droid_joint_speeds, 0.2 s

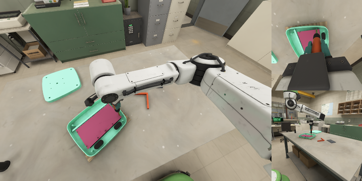R joints 28 71 -96 120 71 -94 152, 742 200 954, -1 1 -100, -86 -51 0, 30. Torso joints 487. Base. Head -20 56. Camera 509 171 1396, 52 -19 -83, -34 -94 0

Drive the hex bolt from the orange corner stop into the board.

[0.00, 0.00, 0.00, 0.00, 0.00, 0.00, 0.00, 0.99, 0.000, 0.000, 0.000, 0.00, 0.00, 0.00]
